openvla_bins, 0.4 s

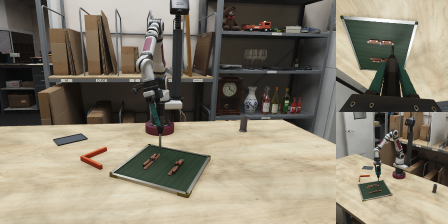R -33 43 956, 26 96 11, 42 -22 88, 33. Camera 1212, 2 -97 -25

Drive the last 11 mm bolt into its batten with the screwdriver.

128 128 128 128 128 128 4
